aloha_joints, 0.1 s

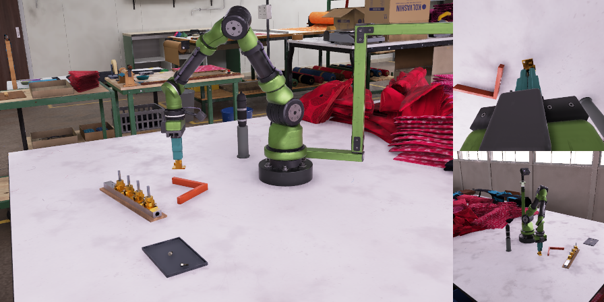R joints 32 27 -54 121 16 55 -47, 73 -340 70, 0 0 -100, -95 -32 0, 6. Camera 1451 399 540, -89 -36 -29, -37 93 -4
[0.565, 0.475, -0.937, 2.104, 0.281, 0.954, -0.825, 0.06]

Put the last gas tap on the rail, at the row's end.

[0.614, 0.466, -0.854, 2.002, 0.187, 1.024, -1.017, 0.00]
